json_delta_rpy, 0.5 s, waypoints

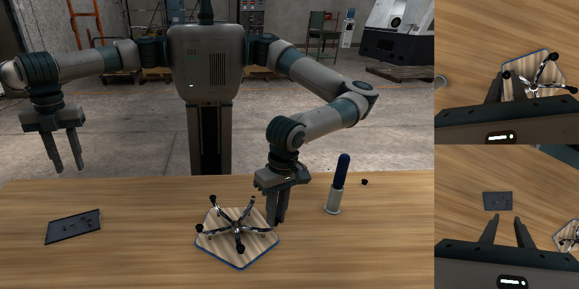R 576 -372 219, 0 0 -100, -22 97 0, 40. L 649 184 79, 0 0 -100, 42 -91 0, 22. Camera 1173 22 586, -89 1 -46, 2 100 -1

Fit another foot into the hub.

{"right": {"position": {"x": -0.2, "y": 0.0, "z": -0.1}}, "left": {"position": {"x": 0.9, "y": -0.1, "z": -7.8}, "grip": 0.08}}
